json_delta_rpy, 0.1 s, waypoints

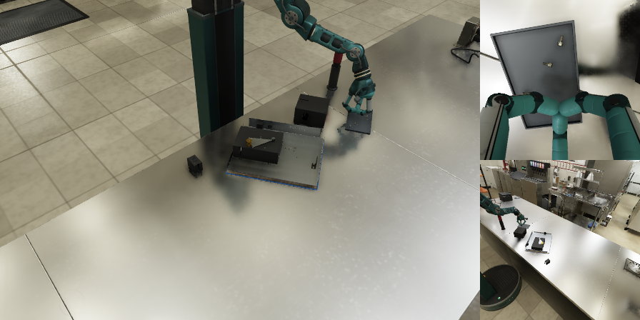R 560 152 24, 0 0 -100, -99 14 0, 1, tips 0 -10 135, 7 4 134, -8 5 135. Base. Camera 1154 -1002 932, -54 48 -69, 67 74 0

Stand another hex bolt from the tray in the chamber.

{"arm": {"position": {"x": -49.8, "y": -47.1, "z": 49.7}, "rotation": {"roll": -3.6, "pitch": 3.6, "yaw": -7.0}, "grip": 0.00, "thumb": {"thumb_x": 0.0, "thumb_y": 7.3, "thumb_z": -5.9}, "index": {"index_x": -7.0, "index_y": -4.0, "index_z": -3.4}, "middle": {"middle_x": 11.0, "middle_y": -10.0, "middle_z": -13.0}}, "base": {"forward": 0.4, "left": 0.0, "turn_left": 0.0}}
